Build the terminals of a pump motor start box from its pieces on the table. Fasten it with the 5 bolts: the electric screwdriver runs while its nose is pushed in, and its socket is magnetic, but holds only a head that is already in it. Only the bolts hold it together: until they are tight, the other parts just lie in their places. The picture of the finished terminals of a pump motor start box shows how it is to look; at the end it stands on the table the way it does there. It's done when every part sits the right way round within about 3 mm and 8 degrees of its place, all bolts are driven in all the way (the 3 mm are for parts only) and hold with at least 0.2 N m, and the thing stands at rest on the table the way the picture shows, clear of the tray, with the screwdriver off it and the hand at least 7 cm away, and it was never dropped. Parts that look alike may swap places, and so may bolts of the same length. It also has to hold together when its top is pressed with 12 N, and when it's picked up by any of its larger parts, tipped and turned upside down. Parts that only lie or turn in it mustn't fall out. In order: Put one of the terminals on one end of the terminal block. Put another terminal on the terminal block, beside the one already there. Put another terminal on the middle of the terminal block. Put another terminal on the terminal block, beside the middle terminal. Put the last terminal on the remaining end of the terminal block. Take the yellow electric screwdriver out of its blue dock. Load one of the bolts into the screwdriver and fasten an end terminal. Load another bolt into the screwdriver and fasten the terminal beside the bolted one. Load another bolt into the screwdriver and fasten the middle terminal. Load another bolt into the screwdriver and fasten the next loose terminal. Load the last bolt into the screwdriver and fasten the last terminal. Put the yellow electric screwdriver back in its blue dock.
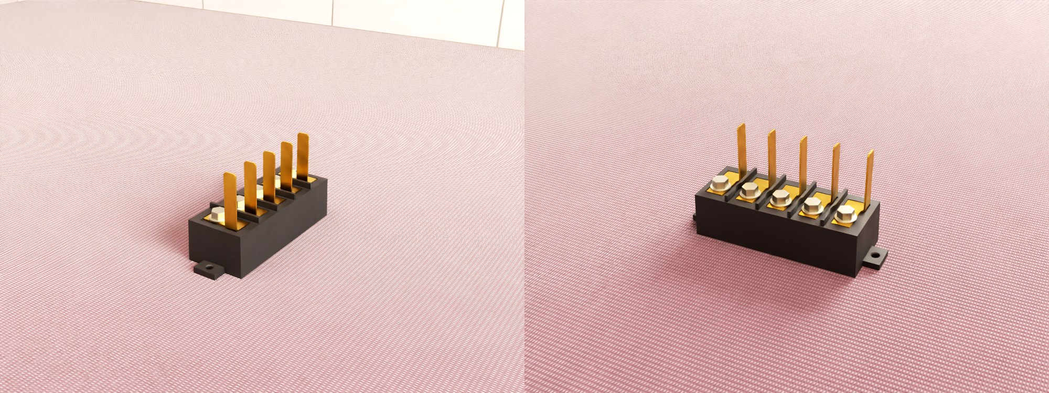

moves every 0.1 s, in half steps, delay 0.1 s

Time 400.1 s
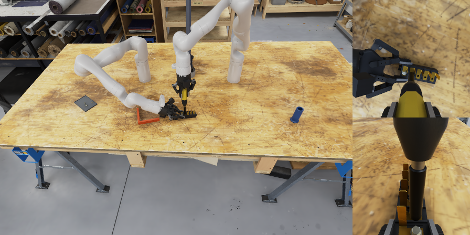C548 R494739477587548508509500400036e365657497 L499699475498600499596502528031e566590505

hold
hold
hold
hold
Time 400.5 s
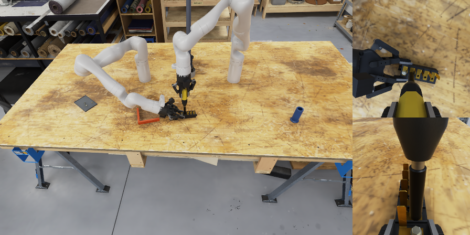C548 R494739477587548508509500400036e365657497 L499699475498600499596502528031e566590505

hold
hold
hold
hold
hold
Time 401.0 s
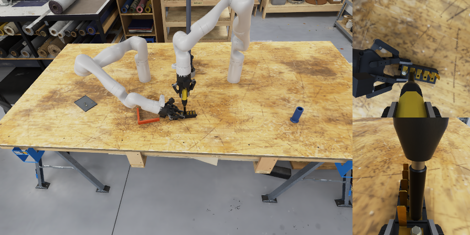C548 R494739477587548508509500400036e365657497 L499699475498600499596502528031e566590505

hold
hold
hold
hold
hold
